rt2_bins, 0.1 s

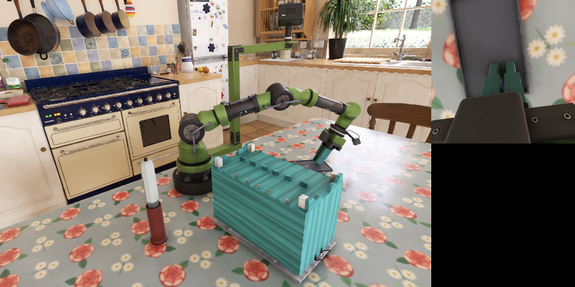R 206 449 20, -25 -40 -88, -85 53 0, 10. Camera 718 -415 500, -75 53 -39, 59 80 -5

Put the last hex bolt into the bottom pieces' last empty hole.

0 128 128 128 128 128 128 255
